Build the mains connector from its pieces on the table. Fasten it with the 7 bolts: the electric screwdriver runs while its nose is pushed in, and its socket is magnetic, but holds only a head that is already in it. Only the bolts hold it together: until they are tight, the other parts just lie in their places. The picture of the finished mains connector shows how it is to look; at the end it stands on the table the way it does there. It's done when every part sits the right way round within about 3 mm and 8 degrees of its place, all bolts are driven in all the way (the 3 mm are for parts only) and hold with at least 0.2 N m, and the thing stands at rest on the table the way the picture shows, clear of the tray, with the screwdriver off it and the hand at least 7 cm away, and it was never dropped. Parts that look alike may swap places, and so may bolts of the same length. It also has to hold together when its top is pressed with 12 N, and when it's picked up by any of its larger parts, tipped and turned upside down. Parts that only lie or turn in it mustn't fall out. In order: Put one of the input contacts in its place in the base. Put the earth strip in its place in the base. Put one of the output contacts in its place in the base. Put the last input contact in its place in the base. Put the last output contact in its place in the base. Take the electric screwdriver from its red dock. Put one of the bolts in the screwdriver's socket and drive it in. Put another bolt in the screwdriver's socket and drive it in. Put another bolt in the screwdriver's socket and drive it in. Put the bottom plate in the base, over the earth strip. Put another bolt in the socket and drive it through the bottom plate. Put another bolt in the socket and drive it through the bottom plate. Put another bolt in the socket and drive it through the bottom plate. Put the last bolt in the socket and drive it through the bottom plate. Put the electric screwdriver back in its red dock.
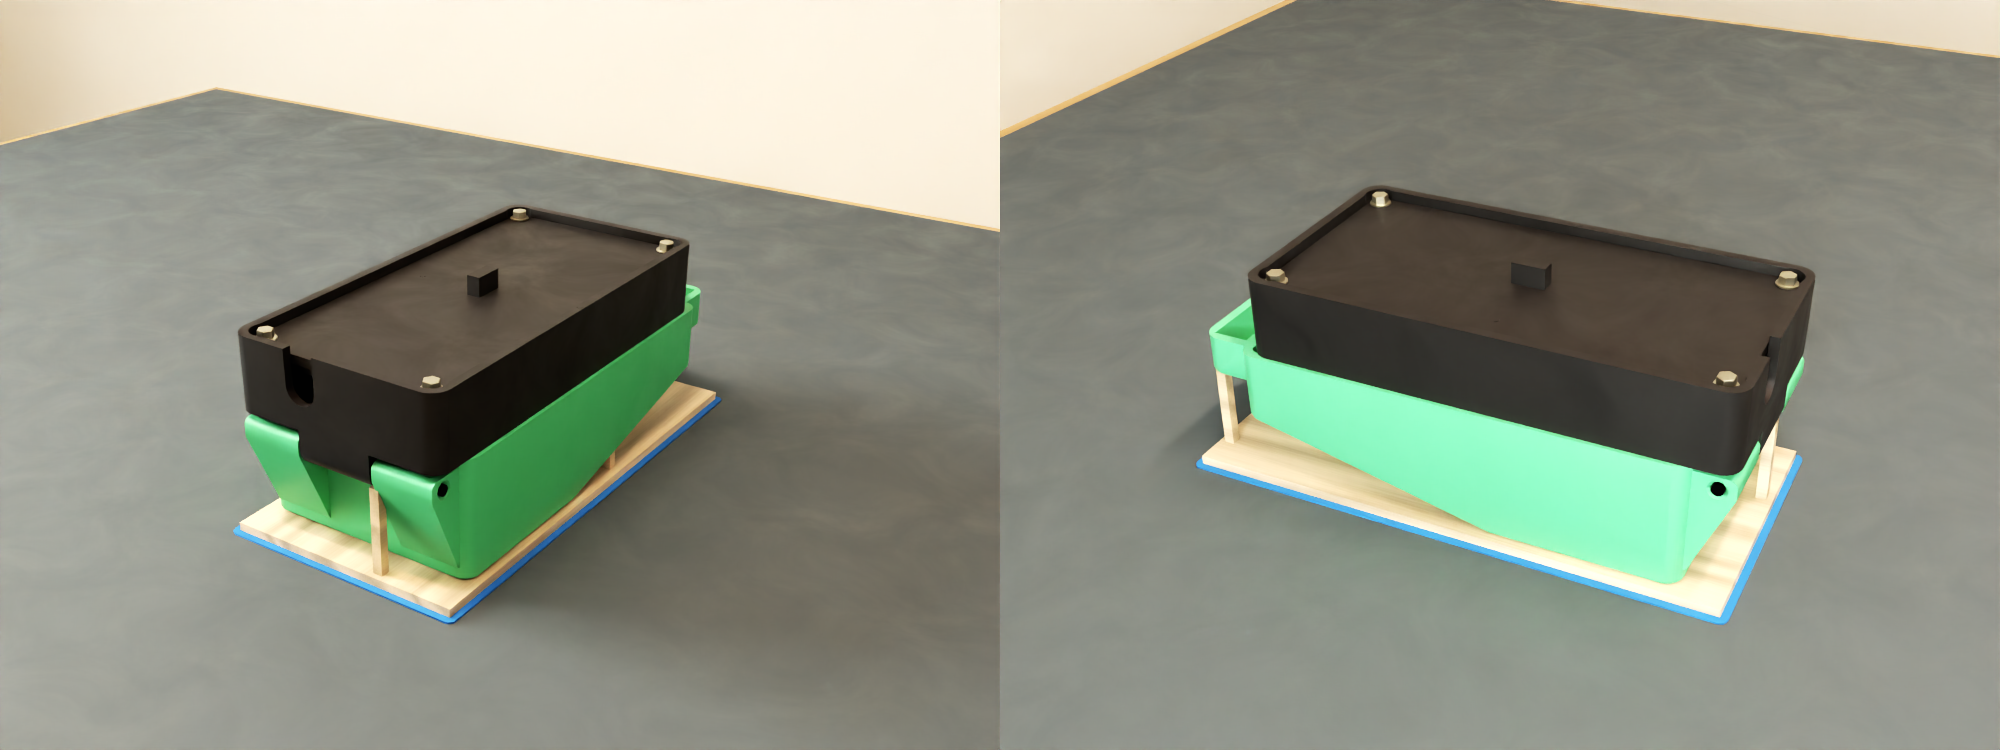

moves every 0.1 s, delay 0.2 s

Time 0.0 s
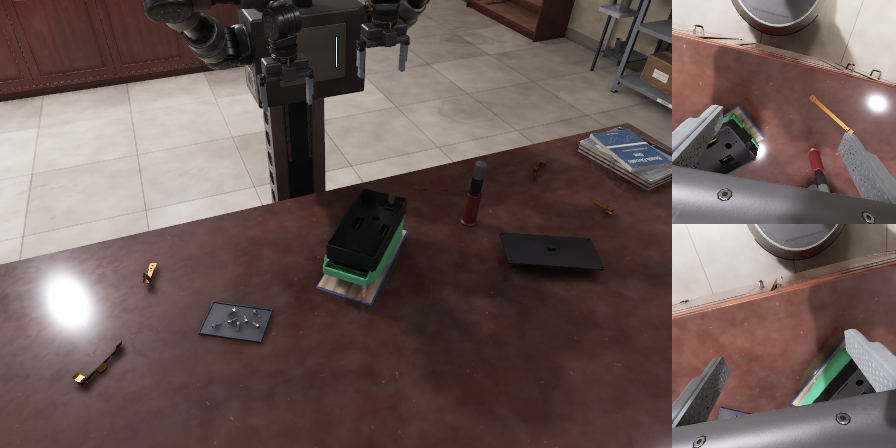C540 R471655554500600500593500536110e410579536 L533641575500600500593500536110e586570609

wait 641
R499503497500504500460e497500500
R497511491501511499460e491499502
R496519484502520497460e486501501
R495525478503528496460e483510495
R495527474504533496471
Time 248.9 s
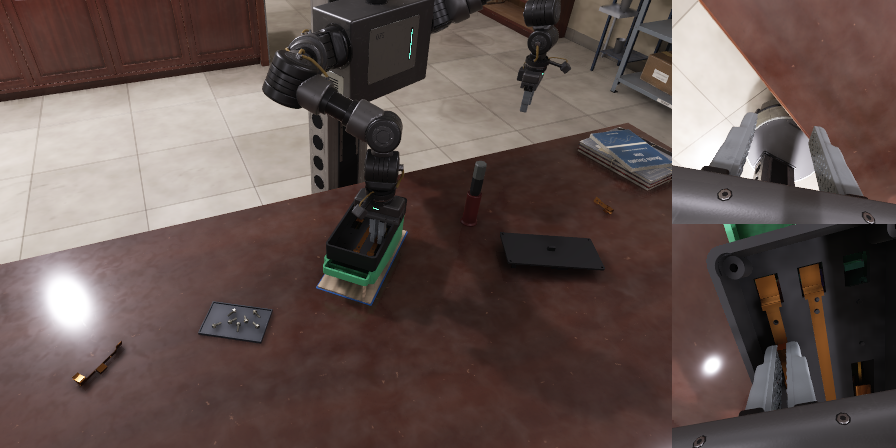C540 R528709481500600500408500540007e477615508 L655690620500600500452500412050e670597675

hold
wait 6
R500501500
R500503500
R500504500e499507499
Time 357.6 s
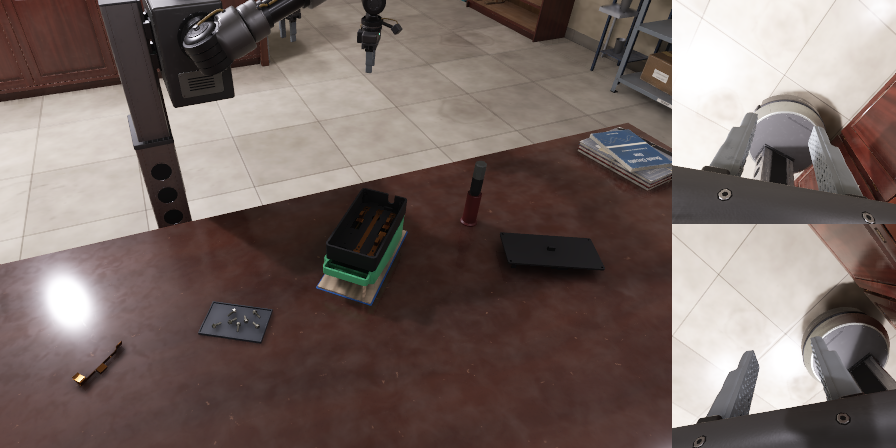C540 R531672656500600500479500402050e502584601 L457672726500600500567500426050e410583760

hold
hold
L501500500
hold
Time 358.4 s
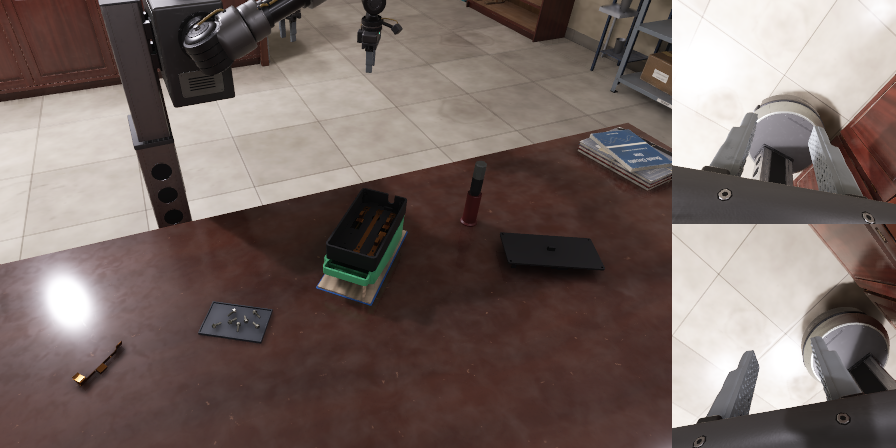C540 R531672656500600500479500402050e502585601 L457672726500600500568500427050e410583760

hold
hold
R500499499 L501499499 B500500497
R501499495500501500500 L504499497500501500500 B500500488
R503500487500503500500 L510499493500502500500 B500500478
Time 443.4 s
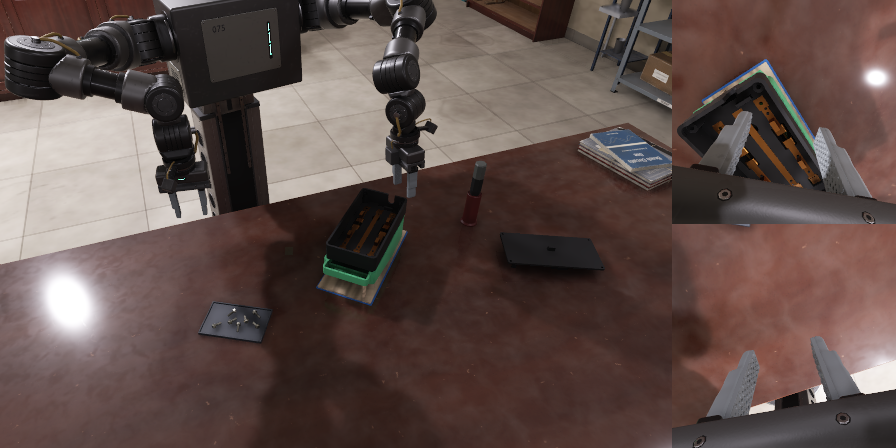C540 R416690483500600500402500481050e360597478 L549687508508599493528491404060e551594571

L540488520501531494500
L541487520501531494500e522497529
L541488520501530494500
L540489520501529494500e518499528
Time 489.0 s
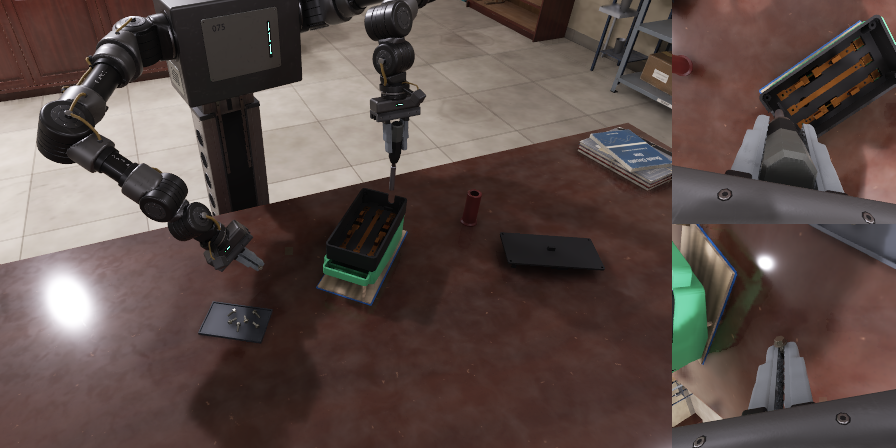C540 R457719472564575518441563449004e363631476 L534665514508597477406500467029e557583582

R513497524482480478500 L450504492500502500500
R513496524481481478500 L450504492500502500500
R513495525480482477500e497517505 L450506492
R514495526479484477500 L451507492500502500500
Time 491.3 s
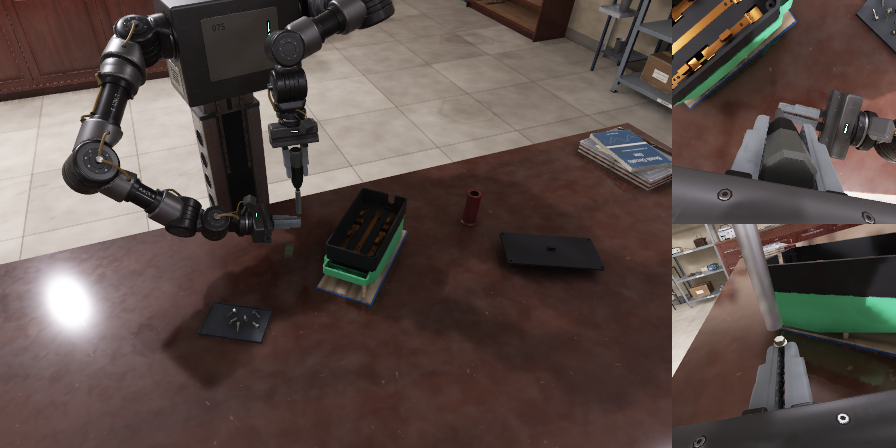C540 R478714506594520527528500404004e366657484 L479676504506597478404499473029e521588553

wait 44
L500500500
L499502500
L499505500
R500499500 L499506500
L500505500
L500504500
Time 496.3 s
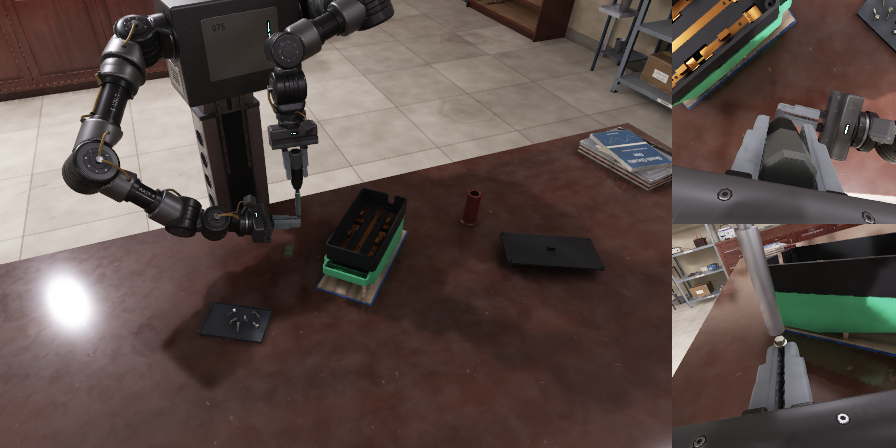C540 R478714506594520527528500404004e366657484 L479678503506597478404499473029e521590552

L500504501
L500504501
L500504501
hold
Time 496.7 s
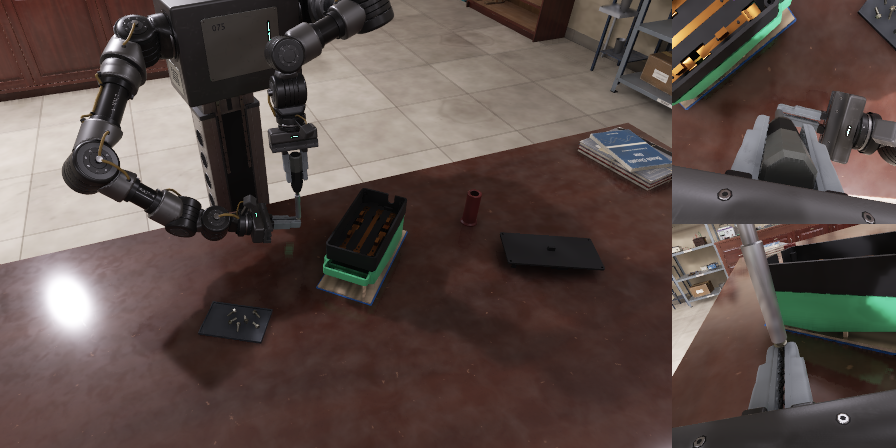C540 R478714506594521527528500404004e366657484 L478679503506597477404499473029e521591552

hold
L500502501
L500503501
hold
L500504500
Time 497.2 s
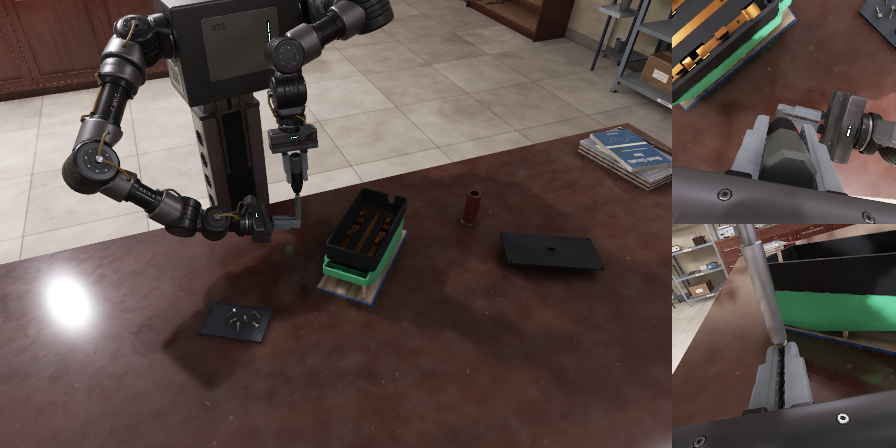C540 R478714506594521527528500404004e366657483 L478680503506597477404499473029e521591552

L500503500500500500500
L500504501
R500499501500500499500
L500503501
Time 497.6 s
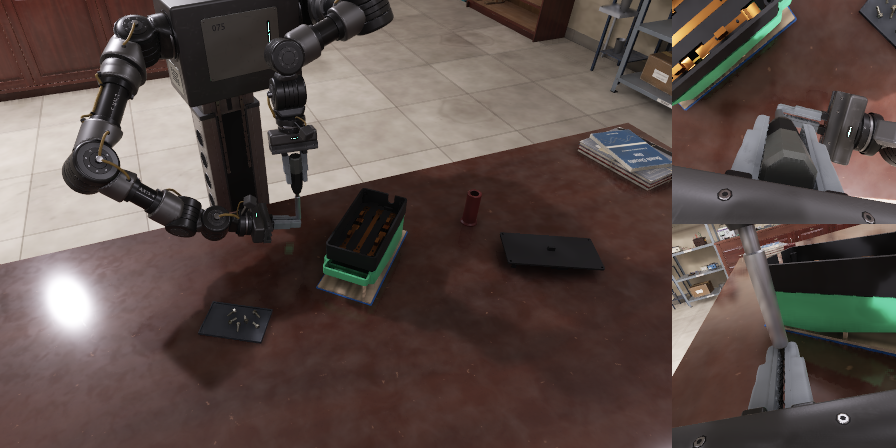C540 R479714505594520527528500404003e366657483 L478680503506597477404500472029e521591552

hold
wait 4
L500501501
L500498501
L500497500
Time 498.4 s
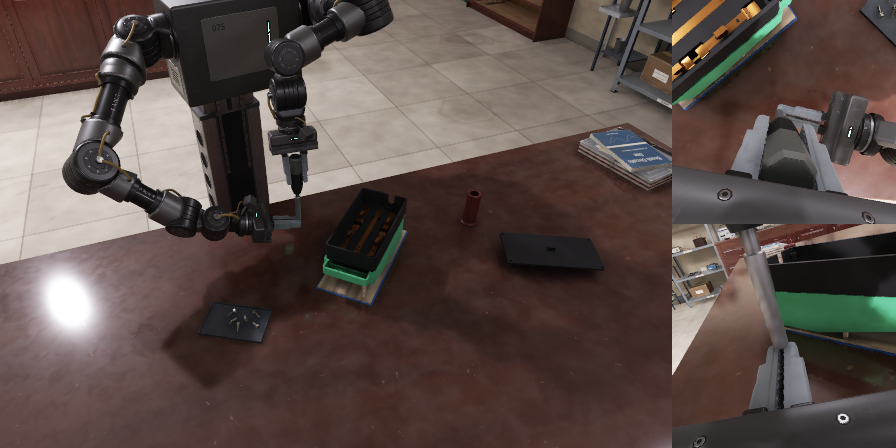C540 R479714506594520527528500404003e366657484 L478681503506597477404500472029e521592551

hold
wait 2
R500501500500500500514
R500500500500500500505
L500499501
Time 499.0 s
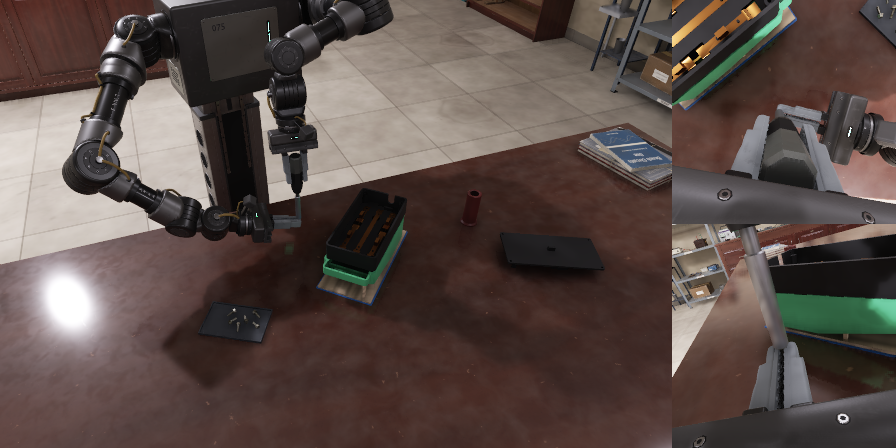C540 R479714506594519527528500404003e366657484 L478680503506597477404500472029e521591552

hold
L500498501
L501497500
L501495500
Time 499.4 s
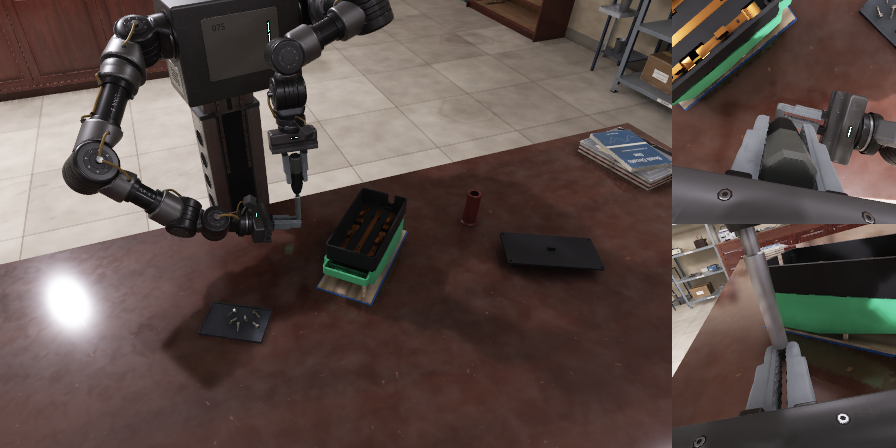C540 R479714505594519527528500404007e366657484 L478680503506597477404500473029e521591552

L501493500
L500491500
L499490500
L499490501
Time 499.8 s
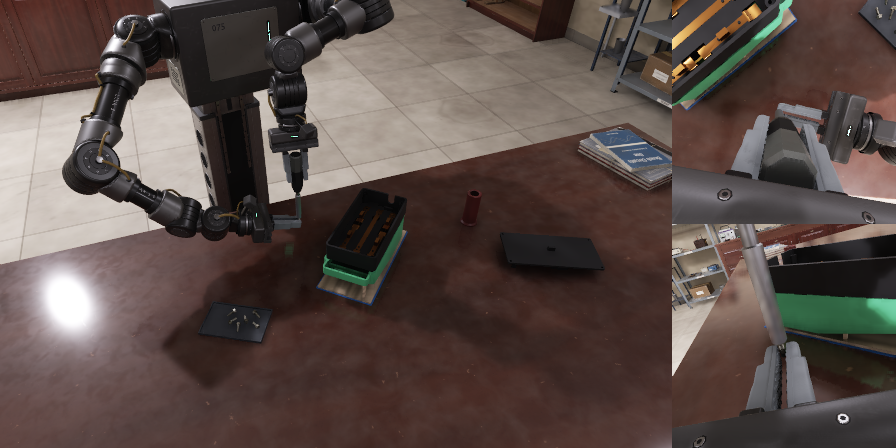C540 R479714505594519527528500404007e366657484 L479678503506597477404500472029e521590552

L499492501
L500494501
R500500501
hold
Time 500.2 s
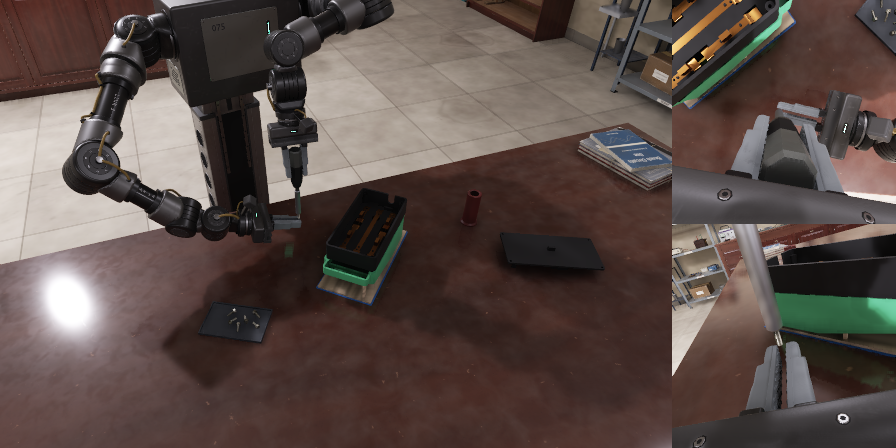C540 R479714505594519527528500404007e366657484 L478675504506597477404499473029e521588553

hold
hold
hold
hold
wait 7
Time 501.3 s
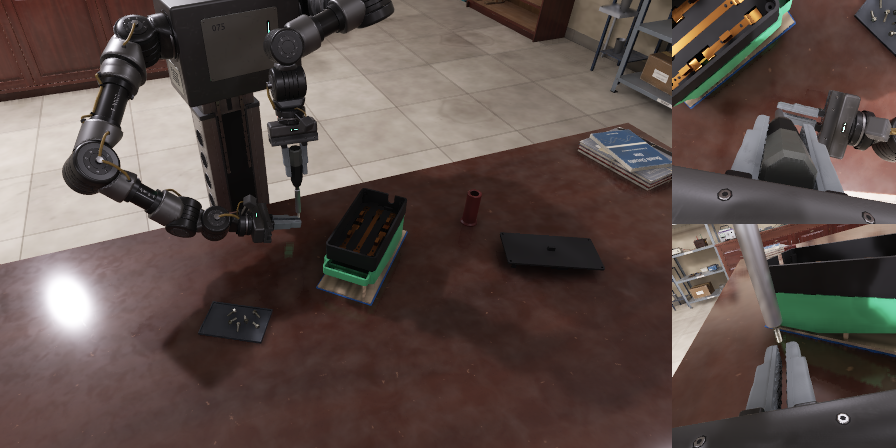C540 R479714506594519527528500404007e366657484 L479675504506597477404500473029e521588553

hold
hold
hold
hold
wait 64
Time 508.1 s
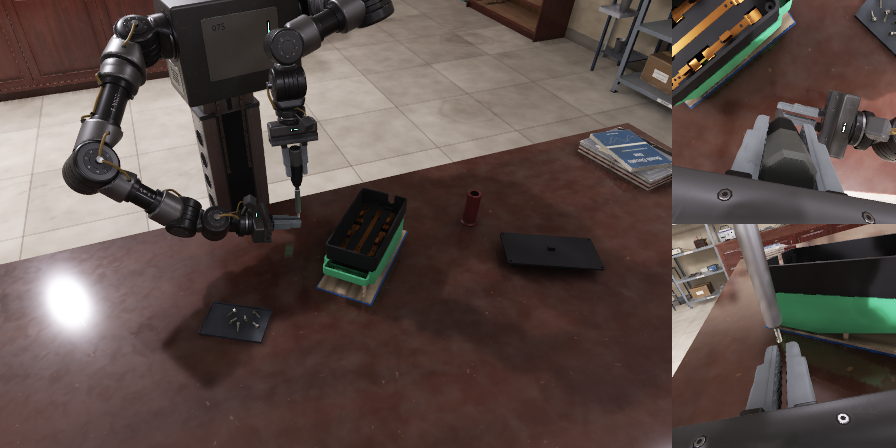C540 R479714506594519527528500404007e366657484 L479675504506597477404500473029e521588553

hold
hold
hold
hold
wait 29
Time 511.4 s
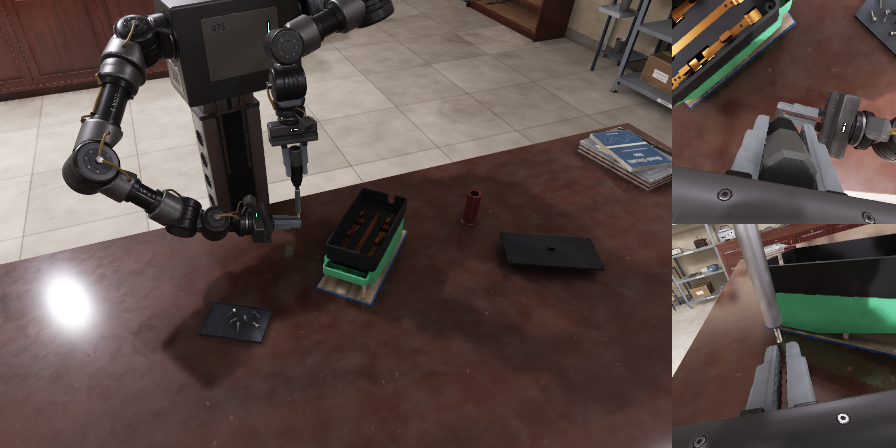C540 R479714506594519527528500404007e366657484 L479675504506597477404500473029e521588553

hold
hold
hold
hold
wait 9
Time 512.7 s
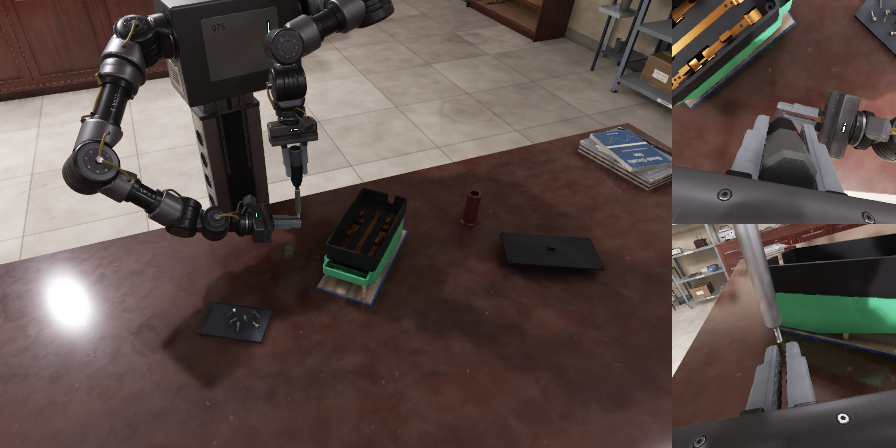C540 R479714506594519527528500404007e366657484 L479675504506597477404500473029e521588553

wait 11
R500500500500500500535
R494499497499500501500 L502494501
R485498492499500502500 L506486502e502485507
R477499480496500507500 L515478504e506473514
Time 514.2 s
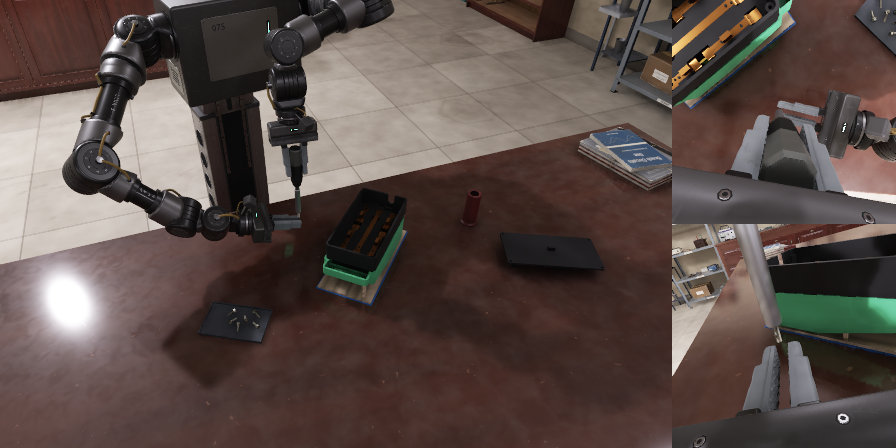C540 R478714505594520527528500404025e365657484 L479675504506597477404500473029e521588553

R475502467493499513500 L525474506500499500500
R476504458489498519500 L533473507
R477507456488497524500 L538474507500498500500
R477508455487497527500e505455488 L541476507
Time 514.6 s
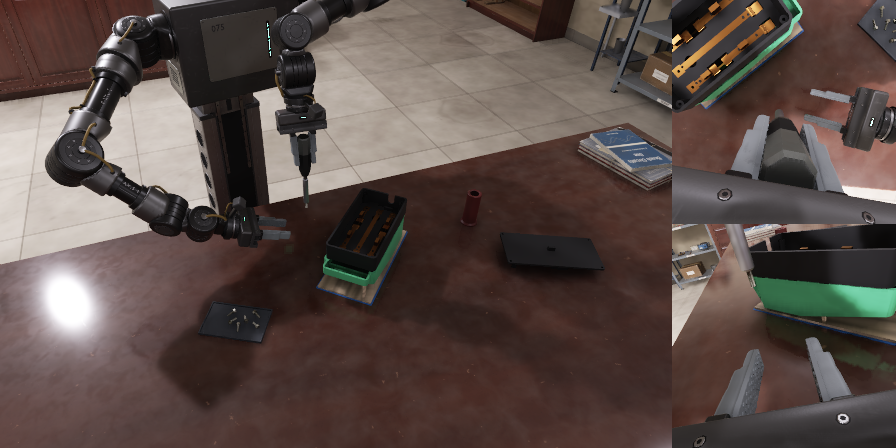C540 R468715494590536526529496404042e360645480 L487665505506597477404500472029e527578560

R477509455486496529500e511461491 L542479508500498500500e526486525
R476508456485495530500 L544487510500498500500
R476506456486494530500 L545495510500498500500
R475506455487494531500e538469495 L546505510500498500500
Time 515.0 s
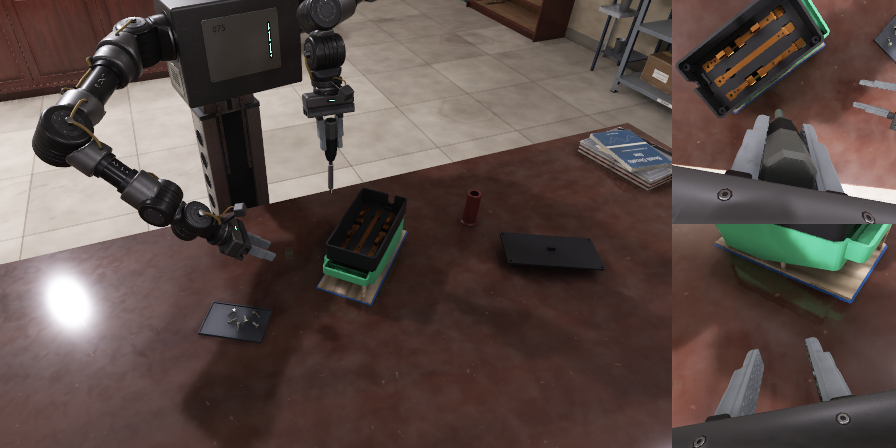C540 R459718476568571520537491407042e364629476 L504657508507597477405499469029e538573569

R475504453487494531500e542478497 L546509509e527507519
R474504454488494530500e546486500 L542514508500498500500
R473502453489493528500e551491503 L537517508
R472507456491494526500 L530526507e519518509
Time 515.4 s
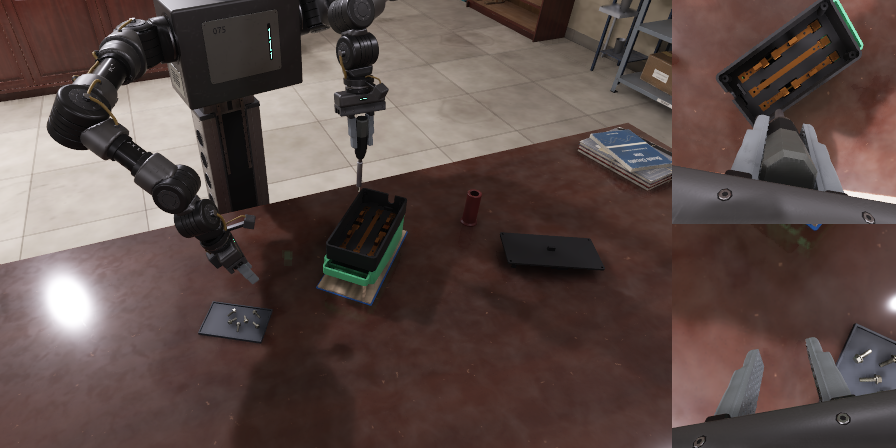C540 R449719458533594509548492413042e379619475 L522660512507597477406499467029e549576577

R477505459493495522500 L521526504
R483508469495497516500e538513507 L511527503
R491508480497498509500 L503518501
R494511492 L499512502
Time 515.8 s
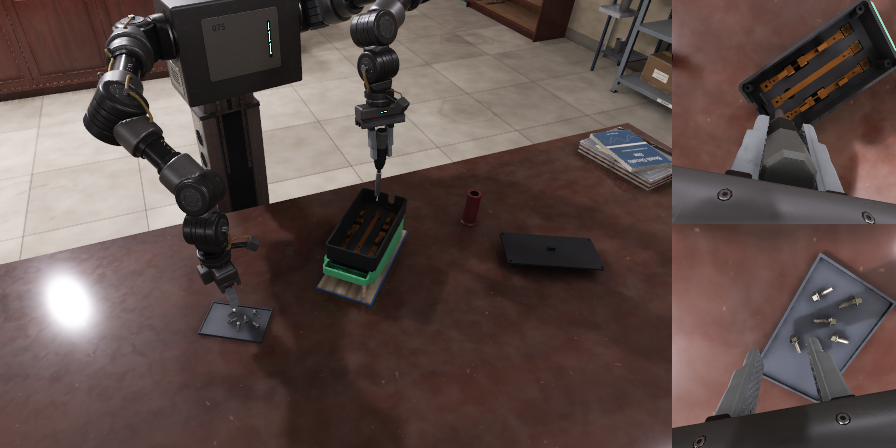C540 R440722441504600501555499416042e396620477 L532671514507597478406499466029e555583580

R498506497 L498505501
hold
hold
L500499501
